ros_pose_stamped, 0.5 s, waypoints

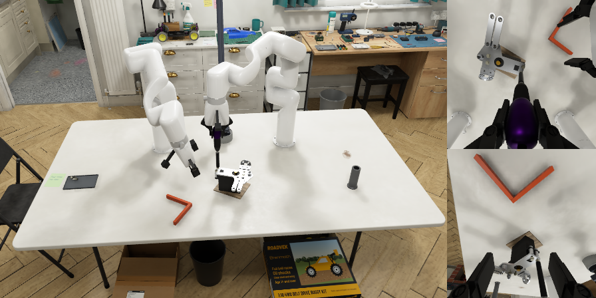R 497 -160 955, -10 27 -96, -94 -35 0, 80. L 398 -49 1061, 0 -1 -100, 0 -100 1, 36. Camera 1769 -91 1938, -82 4 -58, 6 100 -2
right_pose: {position: {x: 0.4973, y: -0.1601, z: 0.9546}, orientation: {x: -0.811, y: 0.566, z: 0.121, w: 0.084}}
right_gripper: {position: 0.0798}
left_pose: {position: {x: 0.3983, y: -0.0485, z: 1.0613}, orientation: {x: 1.000, y: 0.001, z: -0.002, w: 0.006}}
left_gripper: {position: 0.0357}

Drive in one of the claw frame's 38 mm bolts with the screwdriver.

right_pose: {position: {x: 0.4974, y: -0.1600, z: 0.9546}, orientation: {x: -0.811, y: 0.566, z: 0.121, w: 0.084}}
left_pose: {position: {x: 0.3983, y: -0.0487, z: 1.0550}, orientation: {x: 1.000, y: 0.000, z: -0.006, w: 0.006}}
left_gripper: {position: 0.0000}
